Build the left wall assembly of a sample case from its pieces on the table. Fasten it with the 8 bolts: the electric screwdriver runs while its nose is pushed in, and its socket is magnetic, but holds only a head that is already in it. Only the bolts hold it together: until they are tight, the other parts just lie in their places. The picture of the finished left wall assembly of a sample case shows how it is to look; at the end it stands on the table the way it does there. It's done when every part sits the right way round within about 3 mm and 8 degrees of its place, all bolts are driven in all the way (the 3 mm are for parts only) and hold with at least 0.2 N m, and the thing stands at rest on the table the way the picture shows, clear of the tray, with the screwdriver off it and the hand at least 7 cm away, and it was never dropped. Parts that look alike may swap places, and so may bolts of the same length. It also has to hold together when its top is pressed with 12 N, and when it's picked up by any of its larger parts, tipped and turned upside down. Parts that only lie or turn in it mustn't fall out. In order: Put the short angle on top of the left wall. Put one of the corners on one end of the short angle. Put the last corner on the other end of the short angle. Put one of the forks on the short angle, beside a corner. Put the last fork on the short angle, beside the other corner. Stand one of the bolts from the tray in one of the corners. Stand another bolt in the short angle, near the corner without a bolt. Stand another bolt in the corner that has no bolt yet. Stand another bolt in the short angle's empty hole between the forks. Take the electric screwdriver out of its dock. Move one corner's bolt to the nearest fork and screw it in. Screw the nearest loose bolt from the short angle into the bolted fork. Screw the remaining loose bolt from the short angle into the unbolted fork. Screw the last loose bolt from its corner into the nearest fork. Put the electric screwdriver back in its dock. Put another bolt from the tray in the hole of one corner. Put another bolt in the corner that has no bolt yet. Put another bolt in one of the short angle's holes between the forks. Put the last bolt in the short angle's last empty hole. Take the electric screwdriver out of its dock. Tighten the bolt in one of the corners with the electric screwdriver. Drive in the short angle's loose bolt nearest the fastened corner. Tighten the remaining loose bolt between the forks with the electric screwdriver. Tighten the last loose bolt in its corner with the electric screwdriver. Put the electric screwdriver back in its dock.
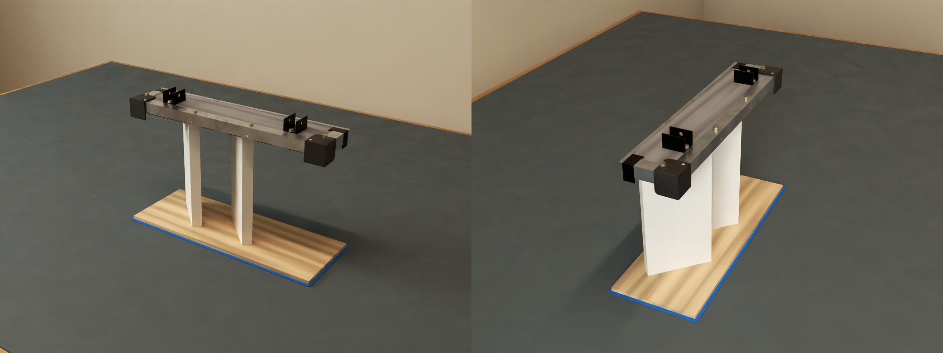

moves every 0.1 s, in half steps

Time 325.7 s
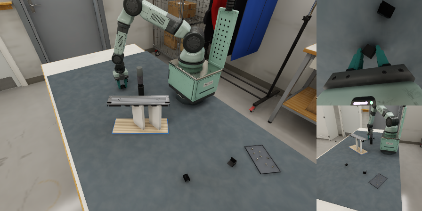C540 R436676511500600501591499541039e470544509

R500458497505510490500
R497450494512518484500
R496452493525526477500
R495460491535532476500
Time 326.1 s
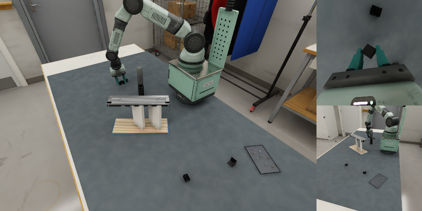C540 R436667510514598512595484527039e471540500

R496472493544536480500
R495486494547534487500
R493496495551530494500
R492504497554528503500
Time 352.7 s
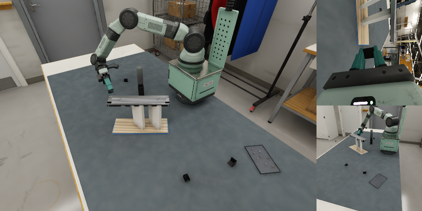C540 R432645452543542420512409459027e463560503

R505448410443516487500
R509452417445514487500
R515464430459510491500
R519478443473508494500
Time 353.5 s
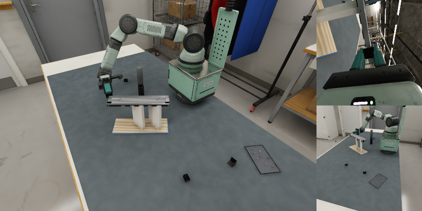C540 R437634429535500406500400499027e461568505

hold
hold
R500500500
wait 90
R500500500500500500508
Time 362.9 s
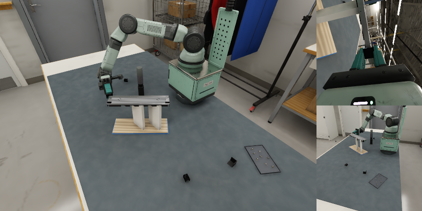C540 R438634428535501406500400499027e461568504

R503502497
R503502494499500499500
R505502493499498499500
R503502494
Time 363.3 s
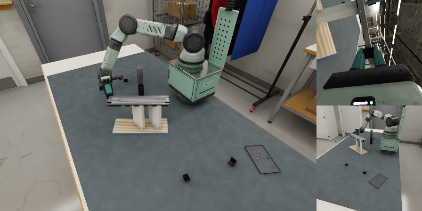C540 R439635427536500407499400500028e461569504

R505502493
R503500492
R505500490
R506500492
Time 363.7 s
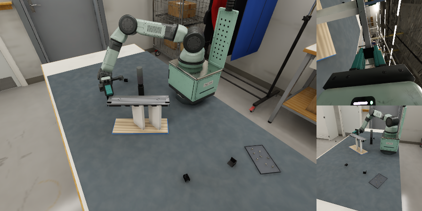C540 R440635426536500407499400500028e461569503

R508500490
R505500490
R503500489
R505500490
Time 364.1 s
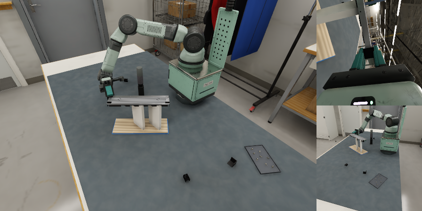C540 R441635424536500407499400500028e461568502

R506500495
R506502497
R504502496
R504500496
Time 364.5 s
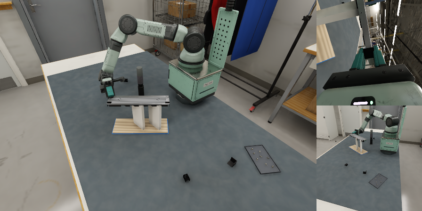C540 R442635423536500407499400500028e461568502

R503500497
R500502500
R500504500
R500504500
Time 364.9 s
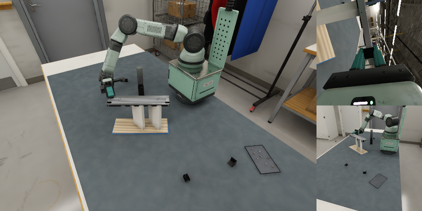C540 R442636423536500407499400500028e461568502

hold
R500502500
R500504500
hold
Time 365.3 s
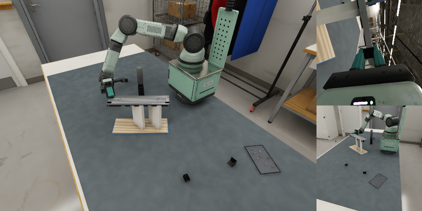C540 R442636423536499407499400501028e461569502

R500504500500500500500
hold
hold
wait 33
R500504500503500500514
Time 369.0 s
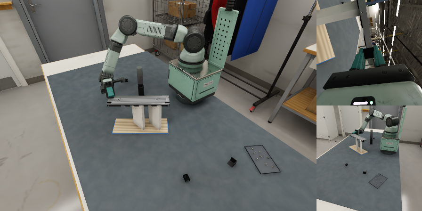C540 R442636423536499407499400501028e461569502

R500504500503500500508
R500502500
R500498500500500500500
hold
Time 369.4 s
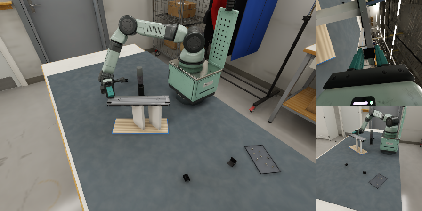C540 R442636423536500407500400500036e461569502

hold
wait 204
R497502503
R495502510
R492500521
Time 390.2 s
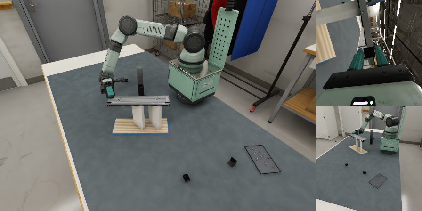C540 R442636423536500407499400500036e461569502

R485500537
R486492545503498500508
R504474537514494501500
R523450520525488501500
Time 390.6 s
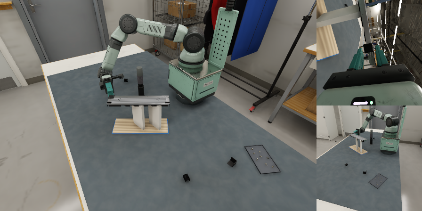C540 R439635430537501407500400499037e462566505

R547430501535484503500
R562422488541480504500
R570420482546480507500
R575422478548480508500
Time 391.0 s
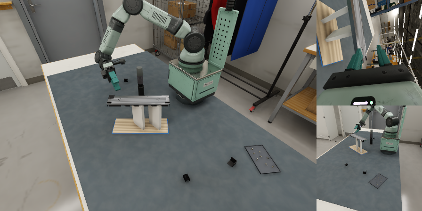C540 R451619430548530417505405469044e471538497

R575430476545484511500
R578434470545484514500
R582440469544486516500
R584446468543488521500
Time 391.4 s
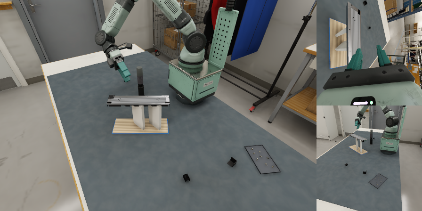C540 R467605425551558437518421442044e491515486

R588448464538490525500
R588450461535490527500
R587460462534492529500
R590466459531494531500
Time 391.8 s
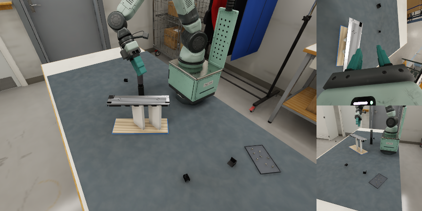C540 R486595417541581459536444425044e517500479

R592474455527494533500
R592482450522496534500
R592494447518496535500
R592502447515498538500
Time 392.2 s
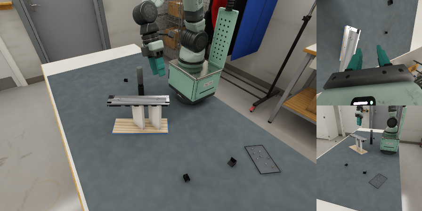C540 R505592407520595474549468419044e535495479

R592512450511498536500
R590518451507498534500
R593528451503498533500
R590534451498500531500
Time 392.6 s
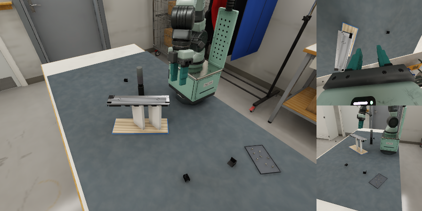C540 R524595397496598480557486419044e542495476

R587544454496500528500
R587550454496498528500
R586556455494498527500
R583558458493500522500
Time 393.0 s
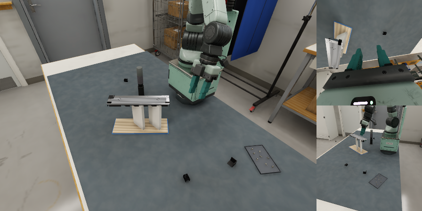C540 R541605388477595477560495420044e546498463

R584564459492500521500
R581568459491498519500
R575570464489498518500
R571574465491498517500
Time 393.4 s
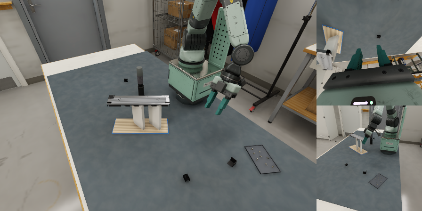C540 R558619380464589471561499421044e556506446

R571580465492498515500
R567580464491498514500
R566584462491498511500
R564590464491498511500
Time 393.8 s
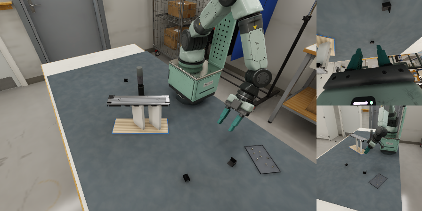C540 R573636372456583466562501422044e572521431

R560594465492498510500
R557596468493498507500
R545592470494500505500
R538588471496498504500
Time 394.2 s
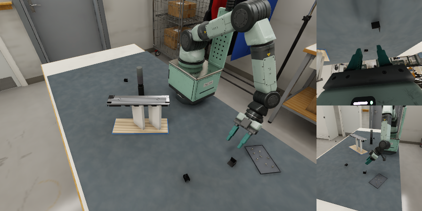C540 R584656366451578462563501422044e586540421

R527570476497498503500
R521552481
R512532486499500501500
R505522490
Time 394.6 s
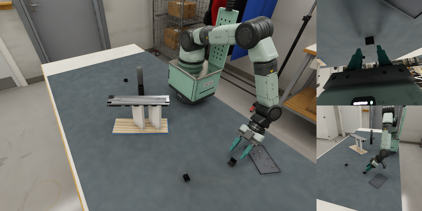C540 R589667362450577460563501422044e591552417

R500514494
R499510496
hold
R499500499
